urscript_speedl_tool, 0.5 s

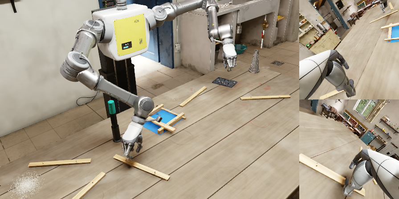R -128 809 910, -4 100 -5, -59 -6 -80, 21, tips 15 25 122, 17 77 123, 7 47 81, -11 43 71. L 421 679 1483, 0 100 0, -11 0 99, 23, tips 15 -24 122, 17 -78 124, 7 -47 80, -11 -44 71. Base. Camera 876, -4 50 87, 100 7 0

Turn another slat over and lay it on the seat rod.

speedl(in_tool([0.000, -0.003, 0.032, 0.01, -0.01, 0.00]), a=5) # right
rq_move(204) # right
set_thumb([0.000, 0.000, 0.000]) # right
set_index([0.000, 0.000, 0.000]) # right
set_middle([0.000, 0.000, 0.000]) # right
set_ring([0.000, 0.000, 0.000]) # right
speedl(in_tool([-0.013, -0.005, -0.010, -0.01, 0.01, -0.19]), a=5) # left
rq_move(199) # left
set_thumb([0.000, 0.000, 0.000]) # left
set_index([0.000, 0.000, 0.000]) # left
set_middle([0.000, 0.000, 0.000]) # left
set_ring([0.000, 0.000, 0.000]) # left
set_base([0.000, 0.000, 0.000])
